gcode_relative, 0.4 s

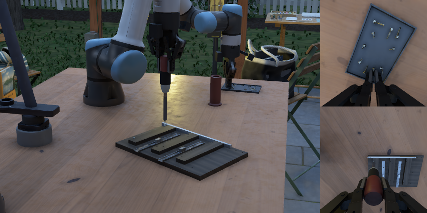R 353 151 980, 0 0 -100, 87 -50 0, 31. L 478 697 789, -1 0 -100, 36 -93 0, 4. Camera 687 -1263 1324, -23 92 -31, 97 24 0

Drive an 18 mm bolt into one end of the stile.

T1 G91 G1 X0.6 Y0.2 Z-4.1 A0.0 B0.0 C0.0 S10.0
T2 G91 G1 X4.2 Y1.6 Z-0.9
